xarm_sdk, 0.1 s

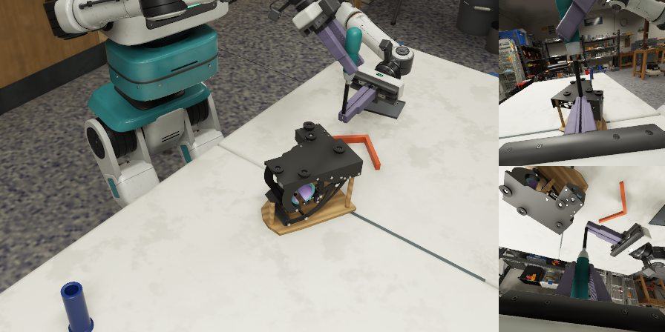R 517 201 320, 65 26 -71, -37 93 0, 29. L 507 207 175, 17 -97 -17, -99 -17 1, 2. Base. Camera 1258 -737 971, -59 51 -63, 64 77 2
right.set_servo_cartesian([517.4, 201.3, 320.5, 180.0, 44.8, -158.1])
right.set_gripper_position(193)
left.set_servo_cartesian([507.3, 207.5, 175.3, 177.9, -80.2, -78.1])
left.set_gripper_position(10)
base.move(0.0, 0.0, 0.0)

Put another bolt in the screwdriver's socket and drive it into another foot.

right.set_servo_cartesian([517.0, 202.3, 318.1, 179.8, 44.8, -158.3])
right.set_gripper_position(2)
left.set_servo_cartesian([507.3, 206.8, 178.7, 178.4, -80.9, -78.7])
left.set_gripper_position(3)
base.move(-0.1, -0.1, 0.0)
